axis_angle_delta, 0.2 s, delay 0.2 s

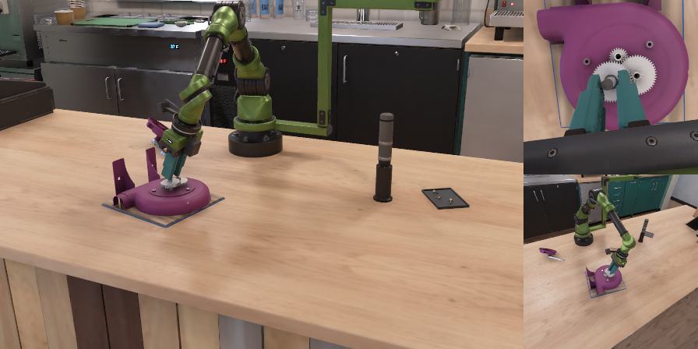R 477 7 92, -5 -41 -91, -99 12 0, 18. Camera 1647 825 614, -84 -41 -36, -43 90 -2

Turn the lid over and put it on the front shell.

position: 0.0 0.0 1.4; rotation: 0.62 -0.77 0.15 0.1
